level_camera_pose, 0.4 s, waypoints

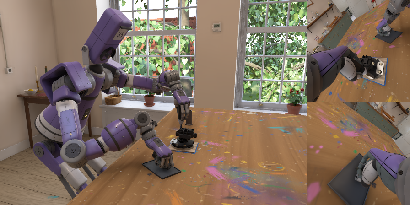R 34 497 927, 0 100 1, 75 0 -66, 0, tips 18 40 105, 19 54 107, 7 45 63, -10 43 55. L 138 355 1203, 6 100 0, -42 3 91, 20, tips 10 -29 124, 24 -65 125, 6 -64 125, -10 -43 56. Base. Camera 1256, 0 22 97, 100 1 0
R509624482500600501575500434000t500500500i500500500m500500500r500500500 L535589551506600500458503591020t500500500i500500500m500500500r500500500 B500500500

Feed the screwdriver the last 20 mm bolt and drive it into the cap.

R509625481500600500575500434000t501503499i501495498m500499501r500499501 L535590551506600501458502591006t508471489i498517494m500510496
